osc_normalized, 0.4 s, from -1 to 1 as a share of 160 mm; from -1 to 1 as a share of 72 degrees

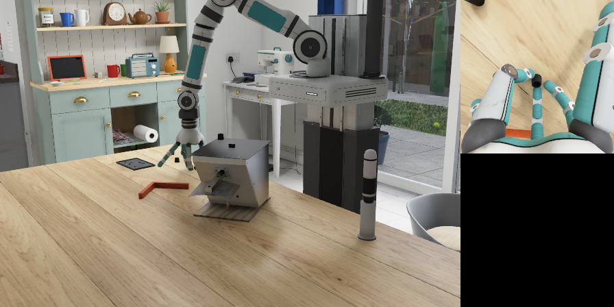R 405 -280 17, 0 0 -100, 0 100 0, 25, tips 0 -21 146, 113 -37 129, 12 17 147, -12 17 147, -112 -36 130. Base. Camera 1396 1487 571, -54 -81 -24, -83 56 -2

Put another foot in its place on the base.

[0.000, 0.000, 0.000, 0.000, 0.000, 0.000, 0.99, 0.000, 0.033, 0.004, 0.000, 0.000, 0.000, -0.020, -0.034, 0.001, 0.020, -0.034, 0.001, 0.000, 0.000, 0.000, 0.000, 0.000, 0.000]
